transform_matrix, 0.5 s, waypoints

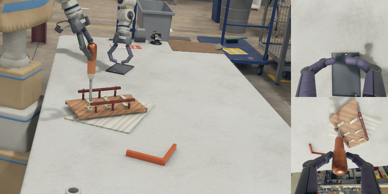R 441 -227 246, 44 7 -90, -13 99 2, 29, tips 0 -23 145, 0 22 146. L 377 328 48, 6 -36 -93, -100 4 -8, 21, tips 0 21 130, 0 -16 131. Base. Camera 1030 -1779 739, -22 91 -36, 96 27 9
right matrix: -0.890 -0.135 0.436 0.441 -0.114 0.991 0.074 -0.227 -0.442 0.017 -0.897 0.246; gripper: 0.029; thumb: 0.000 -0.023 0.145; index: 0.000 0.022 0.146
left matrix: -0.067 -0.996 0.056 0.377 -0.934 0.043 -0.356 0.328 0.352 -0.076 -0.933 0.048; gripper: 0.021; thumb: 0.000 0.021 0.130; index: 0.000 -0.016 0.131
base: 0.000 0.000 0.000

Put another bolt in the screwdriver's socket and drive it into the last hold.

right matrix: -0.890 -0.135 0.437 0.441 -0.114 0.991 0.074 -0.227 -0.442 0.016 -0.897 0.247; gripper: 0.014; thumb: 0.000 0.000 0.135; index: 0.000 -0.009 0.131
left matrix: -0.047 -0.999 -0.023 0.360 -0.732 0.050 -0.680 0.332 0.680 -0.015 -0.733 0.038; gripper: 0.000; thumb: 0.000 0.012 0.126; index: 0.000 0.000 0.123
